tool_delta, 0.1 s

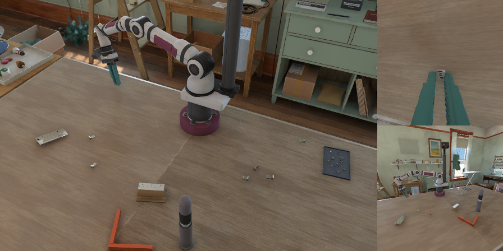R -352 921 1348, 21 91 -35, -78 37 50, 12. Camera 1718, -1 67 75, 100 1 0

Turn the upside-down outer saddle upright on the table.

R498501502495534485497
